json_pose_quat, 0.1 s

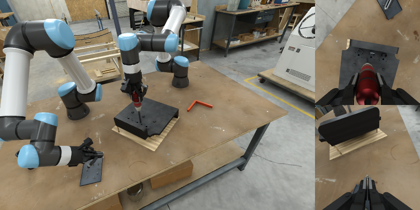R 545 -329 78, -22 67 -71, 97 17 -15, 2. L 436 -72 263, 1 -1 -100, -73 -69 0, 37. Camera 1076 -218 724, -72 29 -63, 41 91 -5
{"right": {"position": [0.545, -0.329, 0.078], "rotation": [0.331, -0.617, -0.689, -0.188], "gripper": 0.002}, "left": {"position": [0.436, -0.072, 0.263], "rotation": [0.003, 0.919, -0.395, 0.005], "gripper": 0.037}}

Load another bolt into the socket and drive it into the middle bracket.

{"right": {"position": [0.552, -0.322, 0.080], "rotation": [0.390, -0.567, -0.691, -0.222]}, "left": {"position": [0.436, -0.071, 0.259], "rotation": [0.002, 0.919, -0.395, 0.004], "gripper": 0.027}}
